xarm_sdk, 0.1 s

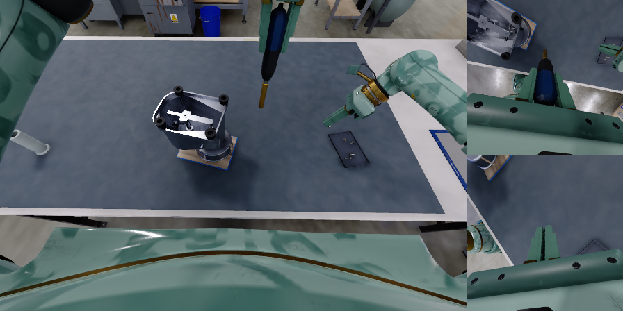R 501 -297 895, -6 53 -85, 84 -44 -33, 3. L 460 -64 1164, 0 0 -100, 0 -100 0, 28. Base. Head 1 62. Camera 131 1 1353, 46 1 -89, 2 -100 0
right.set_servo_cartesian([501.0, -296.8, 894.7, -158.5, -24.8, 53.0])
right.set_gripper_position(22)
left.set_servo_cartesian([459.9, -63.7, 1163.9, -179.8, 0.2, 0.0])
left.set_gripper_position(213)
base.move(0.0, 0.0, 0.0)
head.move(1.2, 62.3)

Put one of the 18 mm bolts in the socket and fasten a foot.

right.set_servo_cartesian([497.0, -274.3, 903.8, -144.8, -19.6, 31.7])
right.set_gripper_position(3)
left.set_servo_cartesian([459.8, -63.6, 1164.7, -179.8, 0.2, 0.0])
left.set_gripper_position(137)
base.move(0.0, -0.1, 0.0)
